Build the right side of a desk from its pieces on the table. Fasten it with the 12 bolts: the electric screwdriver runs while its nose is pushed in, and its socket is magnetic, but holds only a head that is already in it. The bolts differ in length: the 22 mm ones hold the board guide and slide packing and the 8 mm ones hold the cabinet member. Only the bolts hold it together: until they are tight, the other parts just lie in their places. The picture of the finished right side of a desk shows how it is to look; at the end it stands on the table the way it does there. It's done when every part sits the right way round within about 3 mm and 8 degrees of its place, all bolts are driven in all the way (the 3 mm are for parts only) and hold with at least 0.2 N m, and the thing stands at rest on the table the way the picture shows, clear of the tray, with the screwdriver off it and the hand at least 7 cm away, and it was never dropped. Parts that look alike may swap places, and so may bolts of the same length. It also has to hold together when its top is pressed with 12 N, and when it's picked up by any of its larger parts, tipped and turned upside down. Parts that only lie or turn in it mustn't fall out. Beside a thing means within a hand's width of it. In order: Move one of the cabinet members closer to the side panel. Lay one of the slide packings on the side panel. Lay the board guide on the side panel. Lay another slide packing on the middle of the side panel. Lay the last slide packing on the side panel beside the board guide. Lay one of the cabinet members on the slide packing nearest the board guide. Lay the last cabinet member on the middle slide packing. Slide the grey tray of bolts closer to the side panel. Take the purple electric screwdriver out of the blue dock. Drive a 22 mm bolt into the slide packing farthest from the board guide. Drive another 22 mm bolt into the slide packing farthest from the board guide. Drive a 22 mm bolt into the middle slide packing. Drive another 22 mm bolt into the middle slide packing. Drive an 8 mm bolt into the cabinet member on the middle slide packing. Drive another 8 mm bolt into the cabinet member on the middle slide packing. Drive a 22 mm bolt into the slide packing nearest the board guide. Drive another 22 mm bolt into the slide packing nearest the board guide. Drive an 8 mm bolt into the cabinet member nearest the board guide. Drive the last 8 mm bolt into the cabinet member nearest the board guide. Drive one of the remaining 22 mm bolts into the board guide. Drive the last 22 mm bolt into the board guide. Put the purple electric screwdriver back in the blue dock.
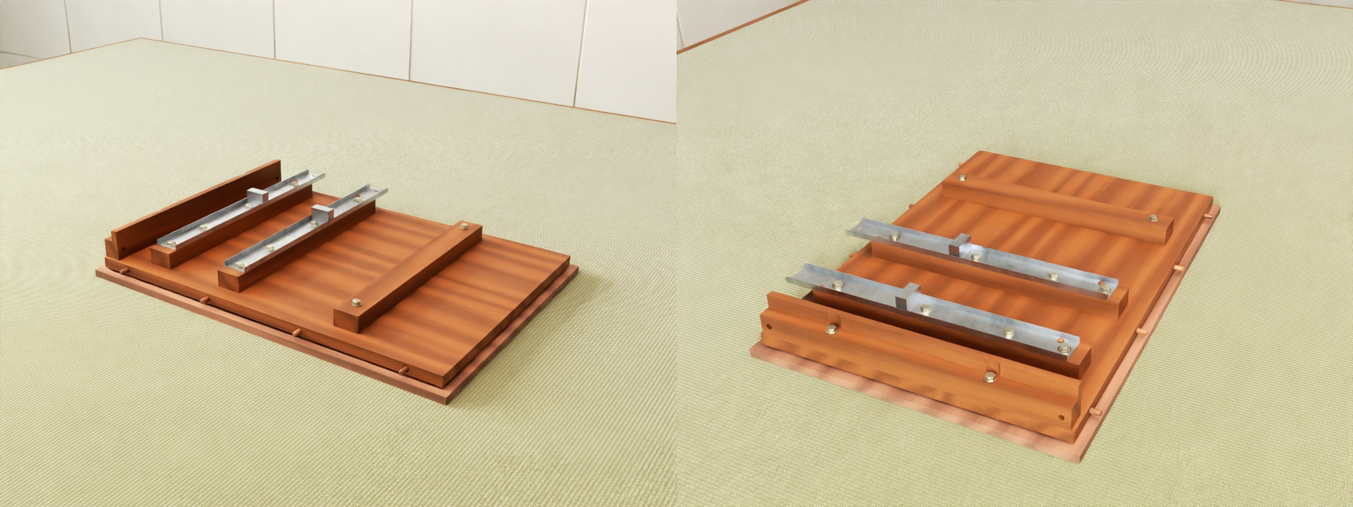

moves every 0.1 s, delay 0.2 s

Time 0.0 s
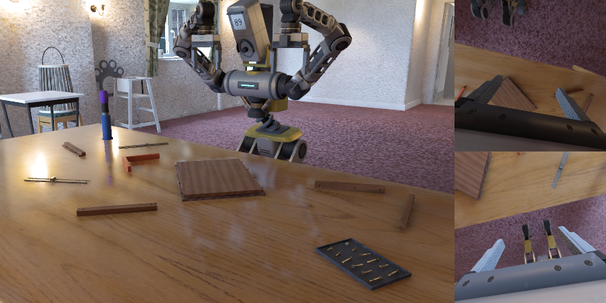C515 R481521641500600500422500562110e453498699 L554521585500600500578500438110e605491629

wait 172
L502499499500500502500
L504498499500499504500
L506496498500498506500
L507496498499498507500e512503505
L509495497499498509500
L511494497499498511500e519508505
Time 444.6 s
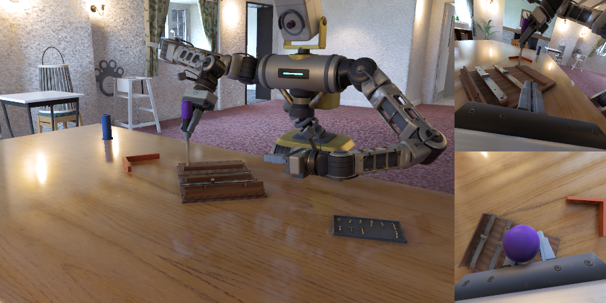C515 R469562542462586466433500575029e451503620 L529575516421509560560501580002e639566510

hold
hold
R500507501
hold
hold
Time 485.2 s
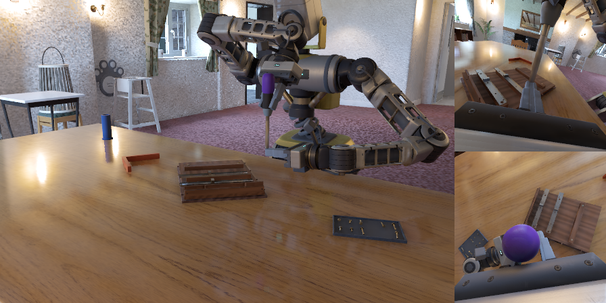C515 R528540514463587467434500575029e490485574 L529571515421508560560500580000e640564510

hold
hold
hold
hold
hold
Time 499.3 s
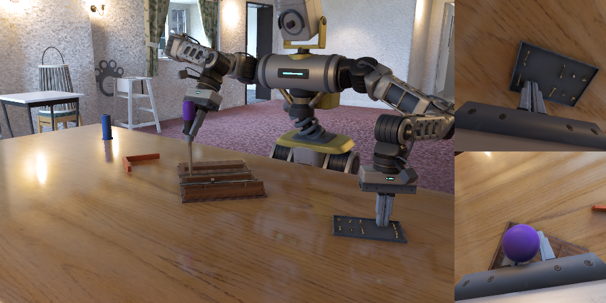C515 R474559516462586467434500575029e460500596 L589597451500600500401500516002e641546500

R500504500
R501506501 L500498500
R500507501 L500494501
R500506501 L499489501501497501500
L496487503502493502500
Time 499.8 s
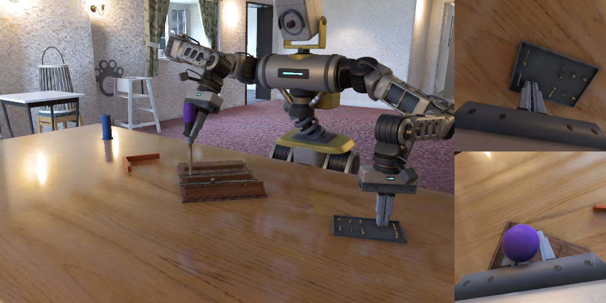C515 R474560516462586466434500575029e460501596 L589596451500600500401500516002e642546500

R500506501 L493487507504487503500
L489488511505481504500
L485490514508474505500
L482494517510469506500e500501500
L481495518512467506500
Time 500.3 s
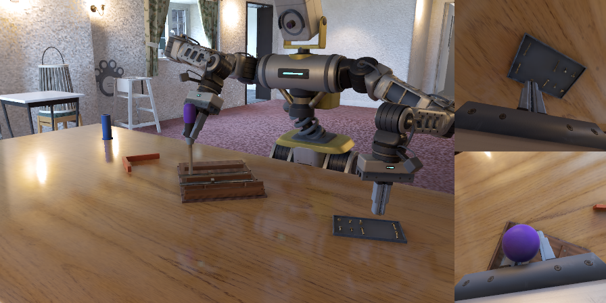C515 R474561516462586466434500575029e459501596 L585589455494600505401494492002e641546500

L481494518513466505500
L480495519514466504500
R500506500 L479496518515467503500
L480496517517468502500
L481495516518468501500
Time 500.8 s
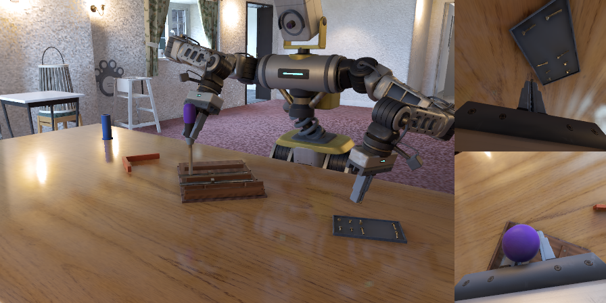C515 R474561516462586466434500575029e459501596 L575586465476595519426495433002e641548501

L481495516519468500500
L481496516520469500500
L482496516521470499500
L483496515522471498500
R500506501 L484497515523472497500
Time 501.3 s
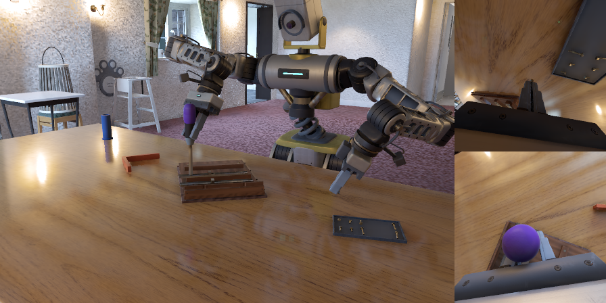C515 R474561516462586466434500575029e459501596 L564584474459585532476524406002e640552502

R501506501 L484497515524473496500
L484496515525474495500
L484497516526475495500
L484497517527476494500
L483497517528478493500e501505503
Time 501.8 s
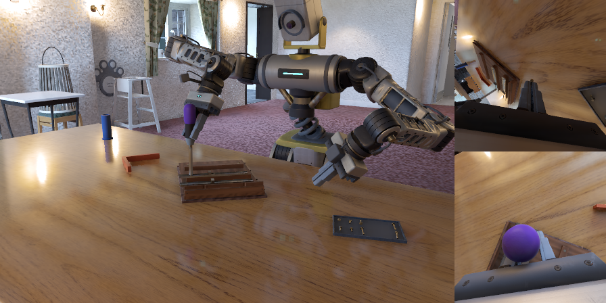C515 R474561516461586466434500575029e459501596 L555582482445571543525563427002e640556504

L483497518529479493500
L485497519529479492500
L486497520530481492500
L485497519531483491500
R500506501 L484498519531484491500
